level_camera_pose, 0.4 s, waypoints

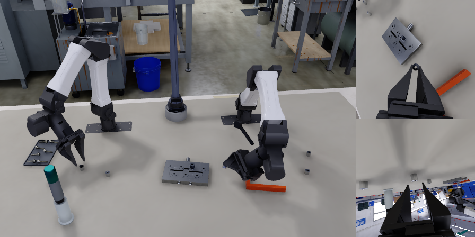R -376 812 876, 56 66 -50, 68 -2 74, 31. L 161 779 823, -60 78 17, 75 49 45, 15. Camera 847, -1 58 81, 100 1 0
R406703469556566450568498574031 L540695456440578517575549545015

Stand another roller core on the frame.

L531694458445579526572530563012
